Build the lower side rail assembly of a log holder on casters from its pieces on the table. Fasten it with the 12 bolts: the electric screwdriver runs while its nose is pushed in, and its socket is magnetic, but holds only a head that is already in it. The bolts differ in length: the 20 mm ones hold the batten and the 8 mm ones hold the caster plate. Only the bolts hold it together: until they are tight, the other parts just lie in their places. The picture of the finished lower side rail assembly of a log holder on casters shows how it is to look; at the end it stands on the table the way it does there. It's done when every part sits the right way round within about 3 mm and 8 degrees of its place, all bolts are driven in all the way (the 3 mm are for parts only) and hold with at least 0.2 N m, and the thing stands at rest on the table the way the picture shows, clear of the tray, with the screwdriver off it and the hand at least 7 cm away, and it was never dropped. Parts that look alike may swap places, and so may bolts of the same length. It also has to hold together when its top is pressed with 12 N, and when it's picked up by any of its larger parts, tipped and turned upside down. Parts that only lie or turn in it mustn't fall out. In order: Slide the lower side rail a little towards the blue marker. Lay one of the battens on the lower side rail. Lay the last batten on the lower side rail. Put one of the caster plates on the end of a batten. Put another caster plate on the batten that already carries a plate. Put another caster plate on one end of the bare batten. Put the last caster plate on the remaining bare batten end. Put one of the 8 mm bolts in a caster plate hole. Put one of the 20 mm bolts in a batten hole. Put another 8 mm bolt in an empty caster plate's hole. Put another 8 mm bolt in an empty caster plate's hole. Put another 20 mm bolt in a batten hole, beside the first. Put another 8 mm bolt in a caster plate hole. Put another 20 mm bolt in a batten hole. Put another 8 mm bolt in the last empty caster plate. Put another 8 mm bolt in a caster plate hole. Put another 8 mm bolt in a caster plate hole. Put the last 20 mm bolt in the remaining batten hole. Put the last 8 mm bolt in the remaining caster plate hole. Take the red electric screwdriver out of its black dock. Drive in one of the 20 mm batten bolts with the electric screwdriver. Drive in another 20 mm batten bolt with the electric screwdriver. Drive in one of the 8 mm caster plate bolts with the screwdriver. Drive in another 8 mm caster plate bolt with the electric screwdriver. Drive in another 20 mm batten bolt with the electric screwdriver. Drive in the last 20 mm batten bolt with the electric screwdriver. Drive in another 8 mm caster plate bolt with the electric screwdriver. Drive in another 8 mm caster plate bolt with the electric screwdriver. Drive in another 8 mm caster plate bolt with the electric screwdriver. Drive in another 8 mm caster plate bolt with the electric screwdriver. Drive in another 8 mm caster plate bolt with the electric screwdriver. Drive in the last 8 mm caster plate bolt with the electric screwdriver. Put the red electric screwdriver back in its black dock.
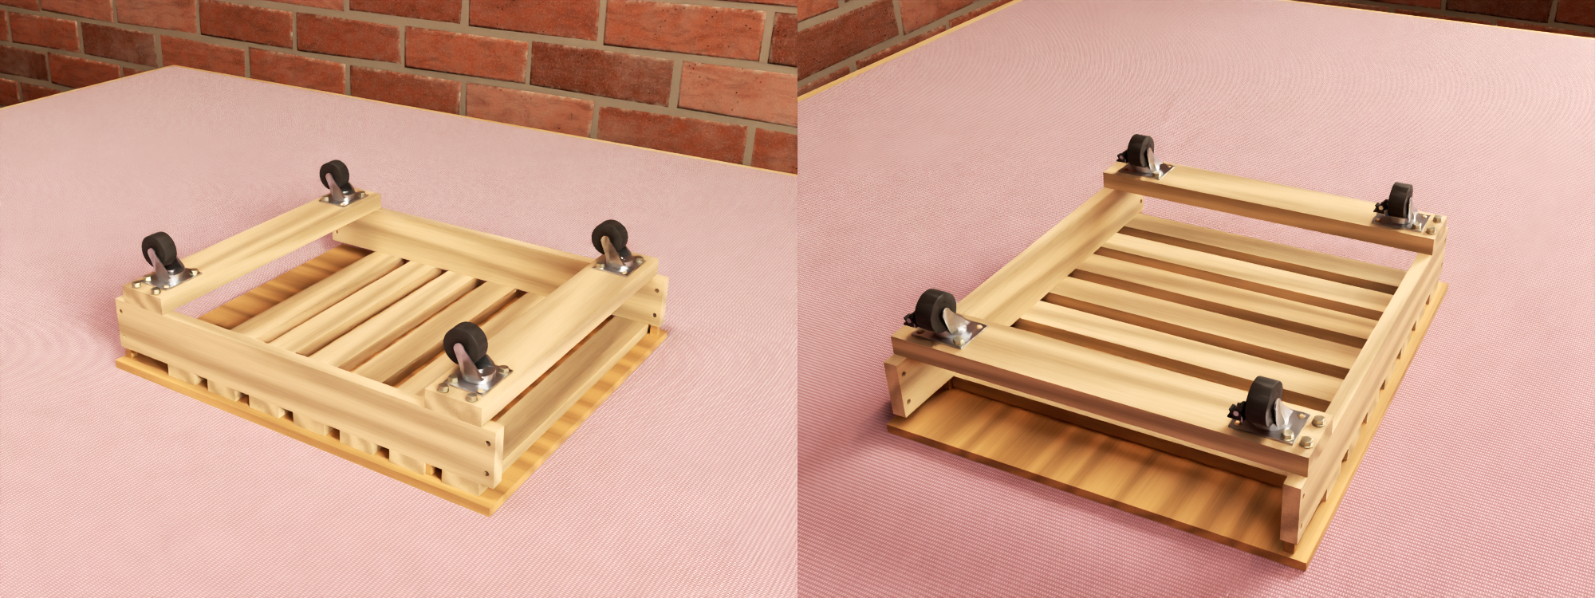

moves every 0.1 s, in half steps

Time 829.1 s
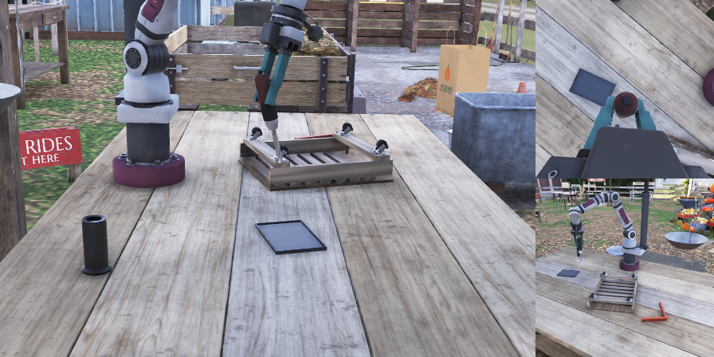C516 R500559582474594479441501581029

R460494396495480497500
R453492397494480499500
R447490403491480500500
R442492409491482500500
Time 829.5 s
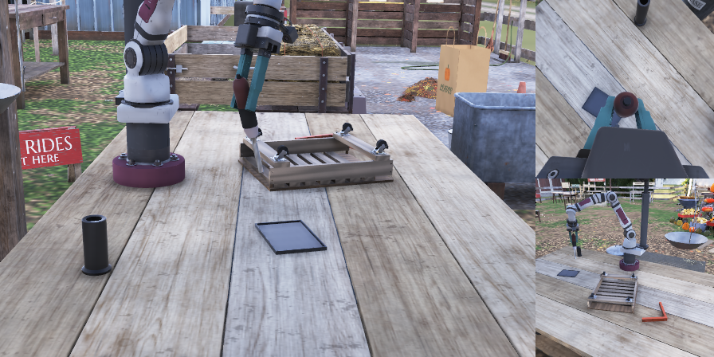C516 R492558563479594474431505573029

R436494413490482502500
R431496415492482503500
R425496421491482505500
R421494425490482506500
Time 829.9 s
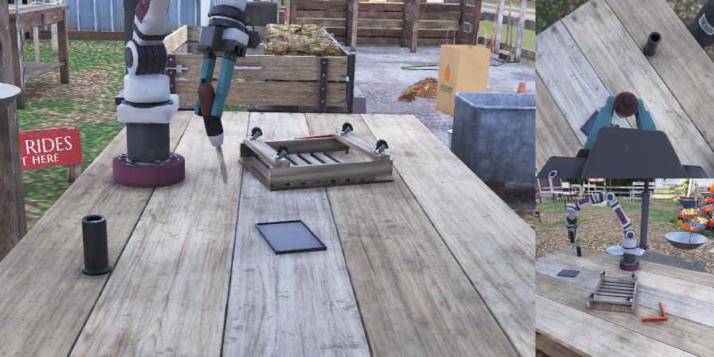C516 R475558542482592465421508561029

R420492427489484508500
R417494428488484510500
R410496434488484510500
R405496440490484511500
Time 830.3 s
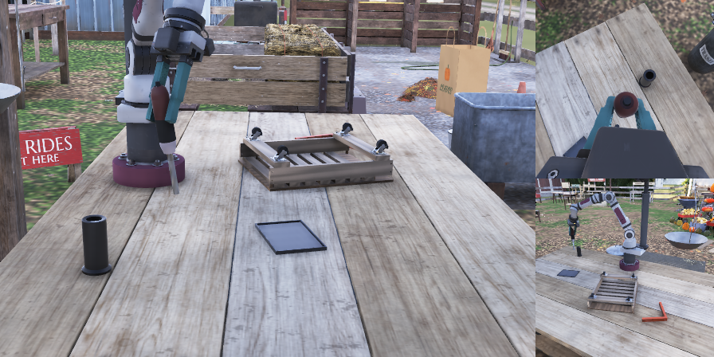C516 R457557527481588457414507551029

R402494445489486513500
R402494450488488514500
R406496460491488513500
R416502472494490513500
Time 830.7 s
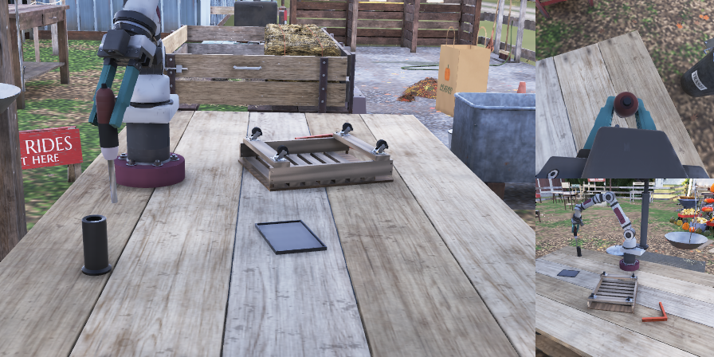C516 R439557518478584450410502543029

R450516484496494509500
R481524493
R496516498
hold
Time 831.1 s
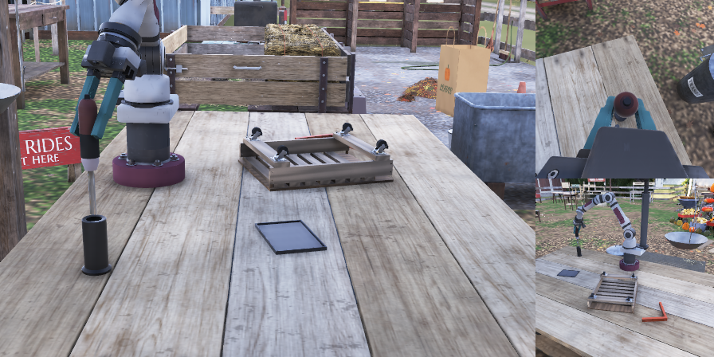C516 R432561516476582448409500541029

hold
hold
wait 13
R499506502
R499514502
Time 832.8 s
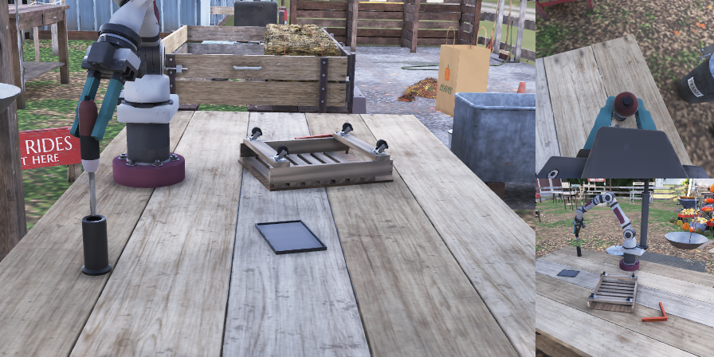C516 R432562516476582448409500541029

R499528502
R500542500
R500552500
R499558502
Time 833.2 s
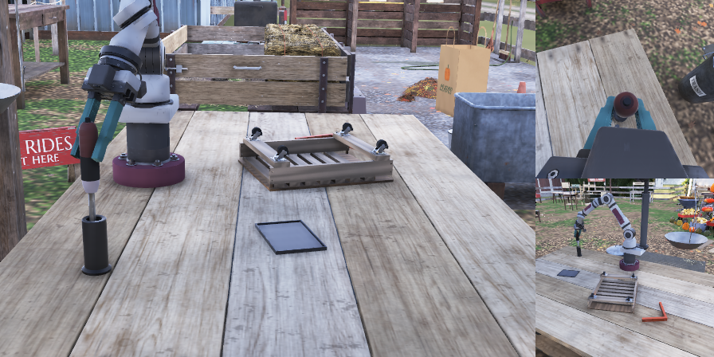C516 R432572516476582448409499541029

R501554503
R503546504
R504534502
R503524499
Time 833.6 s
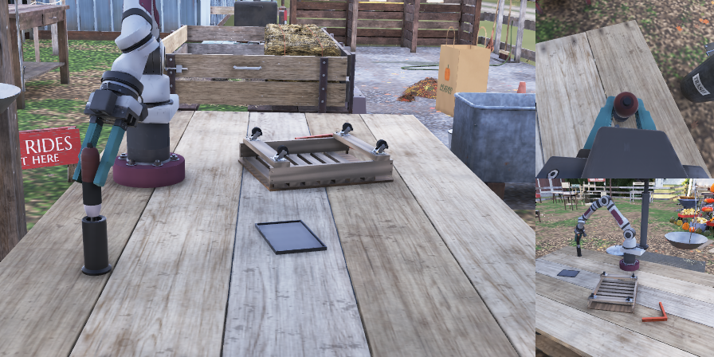C516 R432581516476582448409499541029

R503520499
R501516498
R500508500
R500502500
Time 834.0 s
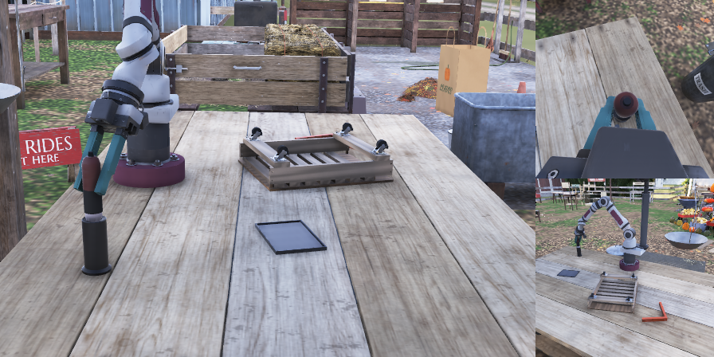C516 R432584516476582447409499541029

hold
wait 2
R500500500500498500519
hold
hold
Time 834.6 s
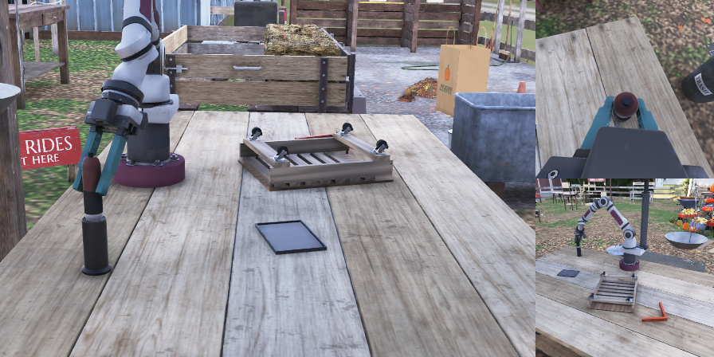C516 R432584515477582447408500540041

hold
hold
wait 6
R501494503
R504486511
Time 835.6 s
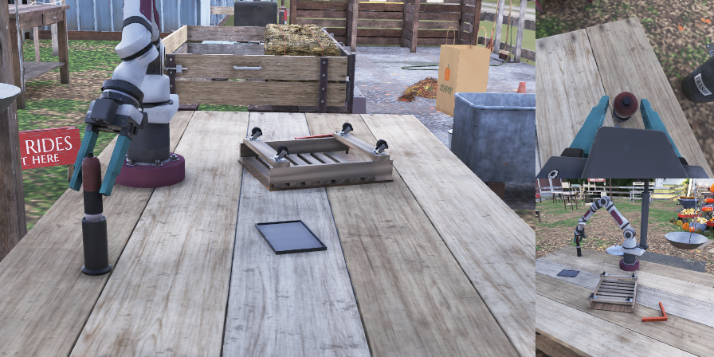C516 R432583516476582447408499540048

R506474519500502500500
R510460525
R510452525
R511446519
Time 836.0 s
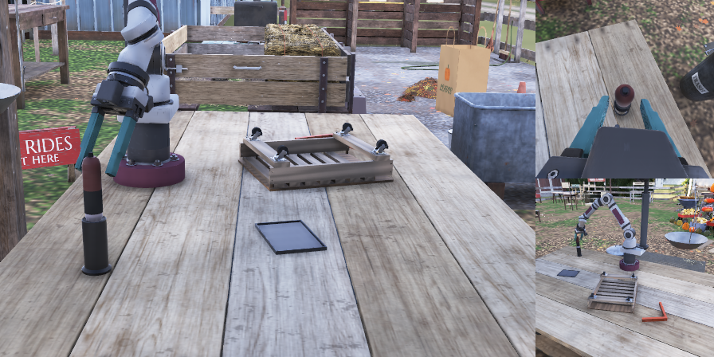C516 R434576521476582447409500541048

R507450512
R505458507
R503472504
hold
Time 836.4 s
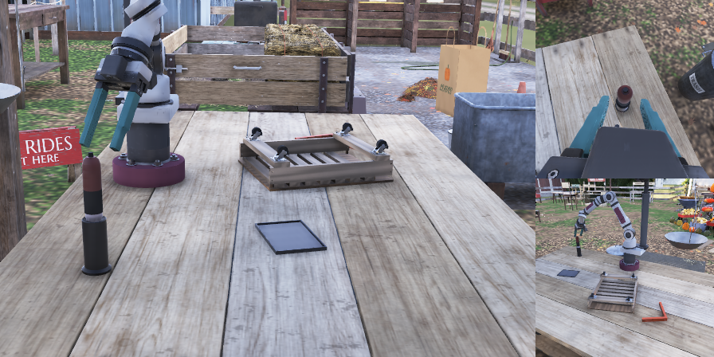C516 R436567523476582448409500541048

hold
hold
hold
hold
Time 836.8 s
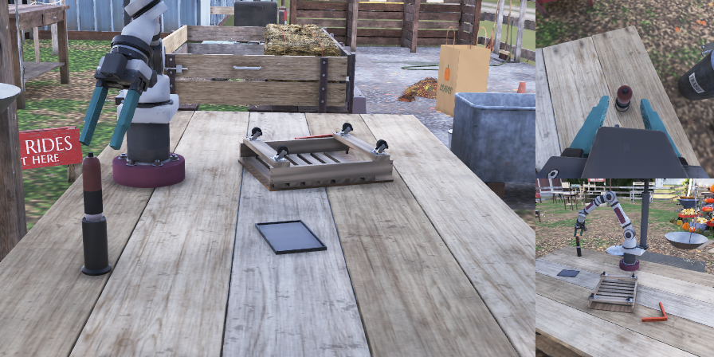C516 R436566523476582448409500541048

hold
hold
hold
hold
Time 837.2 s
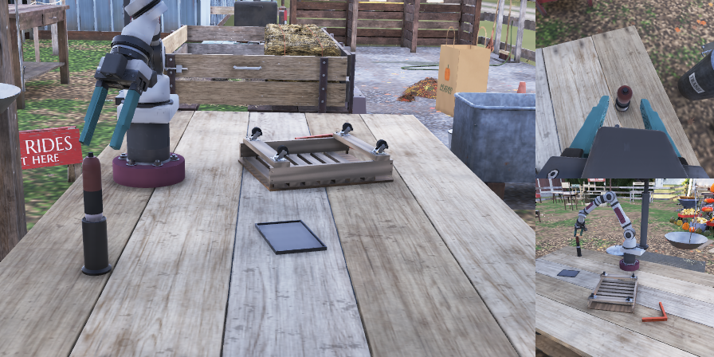C516 R436566523476582448409500541048

done
